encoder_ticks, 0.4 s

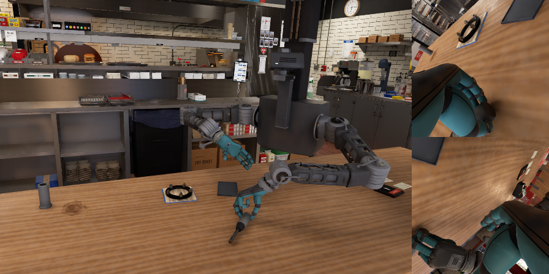R joints 84 56 -84 118 126 -39 -144, 480 -16 191, 62 73 -28, -77 50 -40, 96, tips 15 -12 123, 21 105 124, 4 106 125, -13 107 122. L joints 69 44 -76 98 82 -53 -34, 571 98 26, 23 5 -97, -20 98 0, 27, tips 16 -25 124, 23 -67 125, 6 -66 125, -10 -43 56. Torso joints 190. Base. Camera 1494 607 623, -76 -59 -27, -62 78 3
3004,2686,1094,3393,3482,1606,413,96,15,-12,123,21,105,124,4,106,125,-13,107,122,2834,2551,1182,3166,2986,1451,1665,27,16,-25,124,23,-67,125,6,-66,125,-10,-43,56,190,0,0,2048

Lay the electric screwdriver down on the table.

3004,2686,1094,3393,3482,1606,412,96,15,-12,123,21,106,124,4,106,125,-13,106,121,2833,2550,1183,3162,2992,1448,1661,34,16,-21,124,23,-72,126,6,-71,125,-10,-43,56,190,0,0,2048
